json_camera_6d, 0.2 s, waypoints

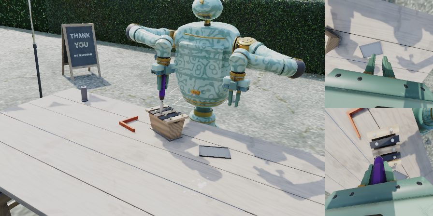R 0 -104 1392, -4 92 38, 80 -20 56, 28. L 328 -20 1295, -4 93 38, 85 23 -48, 20. Base. Camera 692, 4 -93 -38
{"right": {"position": [0.000, -0.104, 1.392], "rotation": [-0.596, -0.330, 0.732, 0.802, -0.195, 0.565], "gripper": 0.028}, "left": {"position": [0.328, -0.020, 1.295], "rotation": [0.531, -0.300, 0.792, 0.846, 0.229, -0.481], "gripper": 0.020}, "base": [0.000, 0.000, 0.000]}

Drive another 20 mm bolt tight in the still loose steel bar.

{"right": {"position": [0.000, -0.099, 1.393], "rotation": [-0.587, -0.327, 0.740, 0.808, -0.193, 0.556], "gripper": 0.000}, "left": {"position": [0.327, -0.020, 1.295], "rotation": [0.530, -0.289, 0.797, 0.847, 0.227, -0.481], "gripper": 0.020}, "base": [0.000, 0.000, 0.000]}
